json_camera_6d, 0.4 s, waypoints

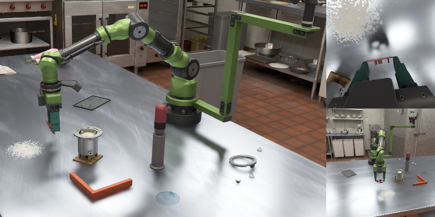R -375 55 1453, -2 93 36, -39 -34 86, 55. Camera 657, 6 -93 -36
{"arm": {"position": [-0.375, 0.055, 1.453], "rotation": [-0.922, 0.122, -0.366, -0.385, -0.344, 0.856], "gripper": 0.055}}

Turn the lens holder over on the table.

{"arm": {"position": [-0.378, 0.058, 1.445], "rotation": [-0.639, -0.025, -0.769, -0.733, -0.285, 0.618], "gripper": 0.053}}
